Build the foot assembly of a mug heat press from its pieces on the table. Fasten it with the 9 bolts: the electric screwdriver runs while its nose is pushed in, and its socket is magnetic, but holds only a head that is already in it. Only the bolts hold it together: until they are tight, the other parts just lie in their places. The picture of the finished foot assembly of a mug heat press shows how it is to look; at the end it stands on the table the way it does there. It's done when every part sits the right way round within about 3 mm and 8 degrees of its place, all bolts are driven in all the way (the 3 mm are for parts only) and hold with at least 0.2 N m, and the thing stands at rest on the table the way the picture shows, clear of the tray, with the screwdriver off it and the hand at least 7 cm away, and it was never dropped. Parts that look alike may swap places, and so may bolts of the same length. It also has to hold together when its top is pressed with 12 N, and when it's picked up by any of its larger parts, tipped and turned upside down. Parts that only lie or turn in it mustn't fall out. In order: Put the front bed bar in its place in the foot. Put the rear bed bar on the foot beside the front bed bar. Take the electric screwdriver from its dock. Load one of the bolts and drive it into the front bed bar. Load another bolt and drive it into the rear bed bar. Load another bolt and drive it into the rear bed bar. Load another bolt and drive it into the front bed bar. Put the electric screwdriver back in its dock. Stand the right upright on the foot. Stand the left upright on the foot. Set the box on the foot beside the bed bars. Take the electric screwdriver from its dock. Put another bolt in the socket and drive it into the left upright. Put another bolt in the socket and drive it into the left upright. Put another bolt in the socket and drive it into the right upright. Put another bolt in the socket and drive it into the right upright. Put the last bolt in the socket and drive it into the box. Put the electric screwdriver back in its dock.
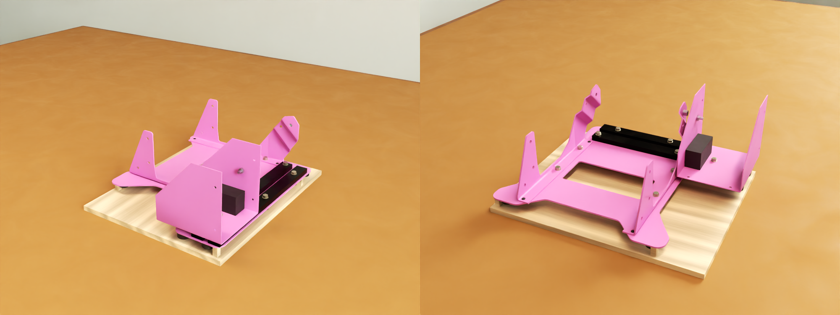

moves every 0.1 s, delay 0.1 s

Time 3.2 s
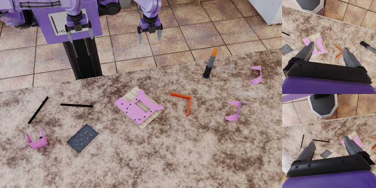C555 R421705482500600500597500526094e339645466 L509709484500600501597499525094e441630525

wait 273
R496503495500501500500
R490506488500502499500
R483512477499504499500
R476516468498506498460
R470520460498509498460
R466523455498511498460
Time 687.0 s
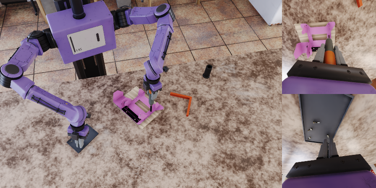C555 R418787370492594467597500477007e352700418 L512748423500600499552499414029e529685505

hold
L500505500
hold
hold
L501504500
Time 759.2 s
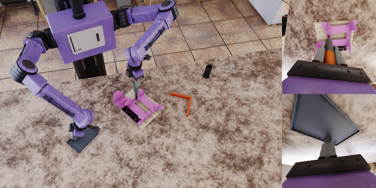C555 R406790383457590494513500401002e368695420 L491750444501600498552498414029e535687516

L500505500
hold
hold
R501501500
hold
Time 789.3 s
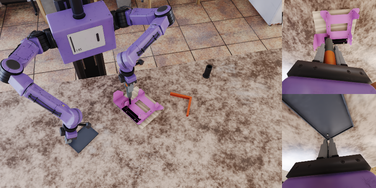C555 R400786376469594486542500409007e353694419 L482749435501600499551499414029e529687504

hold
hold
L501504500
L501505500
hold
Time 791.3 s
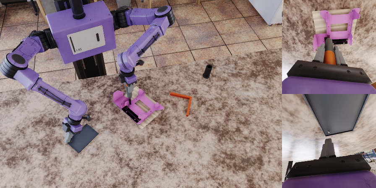C555 R400786375461580454576500435000e361688421 L482750435500600499551499414029e529687504

hold
hold
hold
hold
L501505500
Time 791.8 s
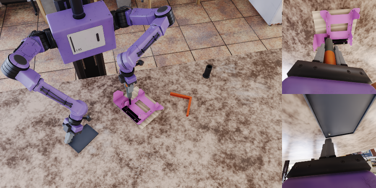C555 R400787375461579453577500436000e361689421 L482750435501600499551499414029e529687504

hold
R500502499
R500503499
R500504499
R500504500
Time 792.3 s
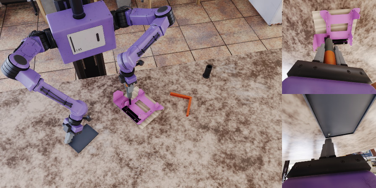C555 R400787375461579453577500436000e361689421 L482750435501600499552499414029e529687504

R501504500 L500505500
R501504500
R501505500
R500505499
R500505499
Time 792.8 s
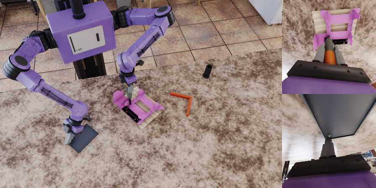C555 R400789375461579453577500436000e362690421 L482750435501600499552498414029e529687504

R500500499
hold
hold
hold
hold
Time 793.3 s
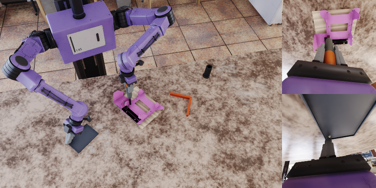C555 R400789375461579453577500436000e362690421 L482750435501600499551498414029e529687504

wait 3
R501501501
hold
R502501503
R503501504
R505501506
R505501506
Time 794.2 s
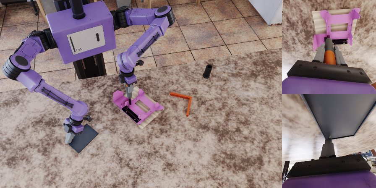C555 R400789376461579453577500436000e362690421 L482750435501600499551498414029e529687504

R505501505
R505499504
R503493503
R502488502
hold
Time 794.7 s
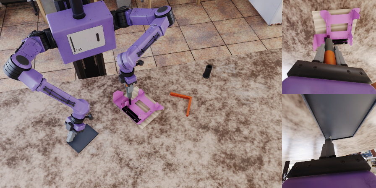C555 R402787378461579453577500436000e363688421 L482750435501600499551499414029e529687504

R500493500
R500498499
hold
hold
hold
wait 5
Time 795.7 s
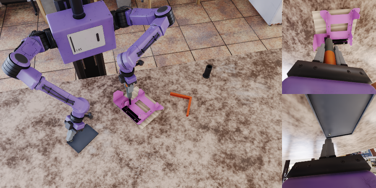C555 R402785378461579453577500436000e362687422 L482750435501600499551498414029e529687504

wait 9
R500497499
R500487499
R497475499501503499514
R490464498502511494510
R483458497504521488500
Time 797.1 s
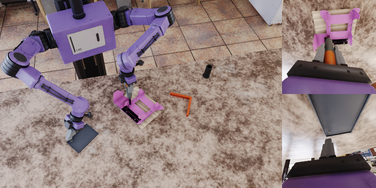C555 R402782378461579453576500436010e361686422 L482750435501600499551499414029e529687504

R477460497505530482500
R474464498506535479500
R475468500506538478500
R482473503506539478500
R502483508507539478500
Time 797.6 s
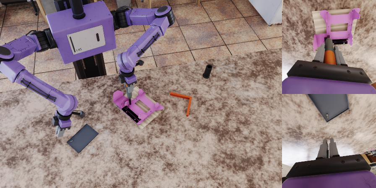C555 R393767377466590472547491412010e345681426 L482750435501600499551498414029e529687504

R521494513507538479500
R536504516507537479500
R542511516506535480500
R543516515505532482500
R539520513504527485500
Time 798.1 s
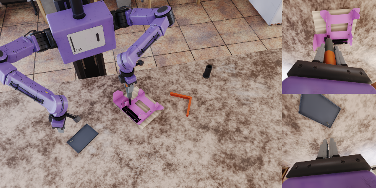C555 R400764382485599494493493400010e338686426 L482750435501600499551499414029e529687504

R529523509503519489500
R518523505502511493500
R508517502501505496500
hold
hold
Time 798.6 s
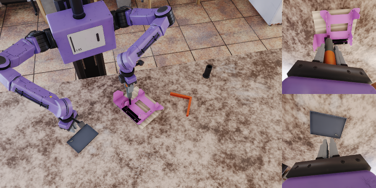C555 R411772385499600501467500406010e340693423 L482750435501600499551499414029e529687504

hold
hold
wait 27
R501496500
R501488500
R498483497500496502503
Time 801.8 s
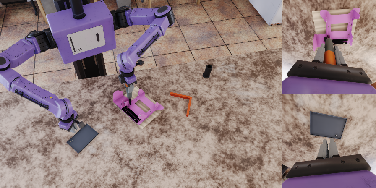C555 R411772386500600500467500406010e340693423 L482750435501600499551498414029e529687504

R492487492500488505500
R487497487500478510496
R485510485499471513500
R485518485499466515500
R486522486499464516500
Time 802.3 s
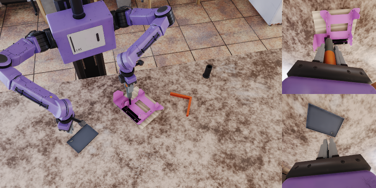C555 R406771381488599498494497400008e344690423 L482750435501600499551498414029e529687504

R487523487499465516500
R489524489499467515500
R491524490499471513500
R493525492499476511500
R495525494499483508500
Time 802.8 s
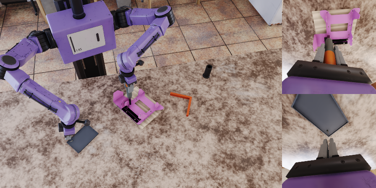C555 R402779377473596489535499406008e351690421 L482750435501600499551498414029e529687504

R497525497
R499520498
R500513499
R500506500500499500500
hold
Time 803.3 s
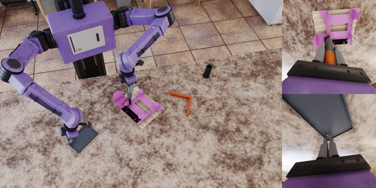C555 R401787376469594485545500411008e354693420 L482750435501600499551499414029e529687504

hold
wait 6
R501501499
R501503500500501500500
R501505500500502500500
R501506500
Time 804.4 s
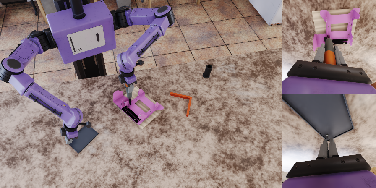C555 R401788376469594485545500411008e354694420 L482750435501600499551498414029e529687504

R501507500500503500500
R501506500
R501505500
R500504500
R500503500
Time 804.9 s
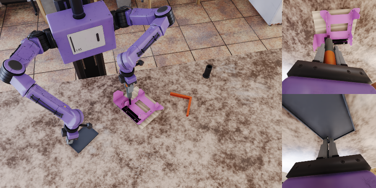C555 R401790377469594486543500410008e355695419 L482750435501600499551498414029e529687504

R500503499
R500504499
R500501499
hold
R500500500
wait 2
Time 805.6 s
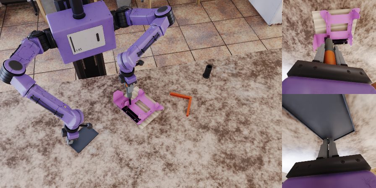C555 R401790377469594485543500410008e355695419 L482750435501600499551499414029e529687504

hold
hold
R500500500500500500492
R500501499
hold
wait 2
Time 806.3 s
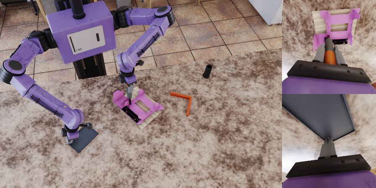C555 R401790377469594485543500410002e355695419 L482750435501600499551498414029e529687504

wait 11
L501503500500498500500
L501501500500496500500
L501500500500495500500
L501499500500494500500
L500498500
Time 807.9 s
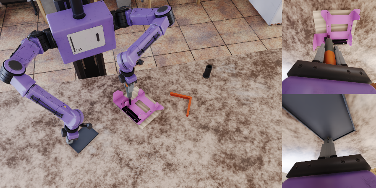C555 R401790376469594485543500410002e355695419 L482749435501600498555498417029e530687504

L500498500501497500500
L500497500
L500496500
L500495500
L500494500500500500500
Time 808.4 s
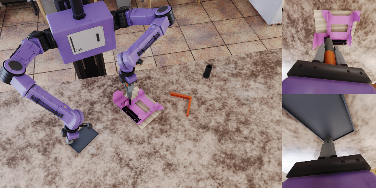C555 R402790376469594486543500410002e355695419 L482749435500600499557499418029e529687504

hold
L500497500
hold
hold
hold
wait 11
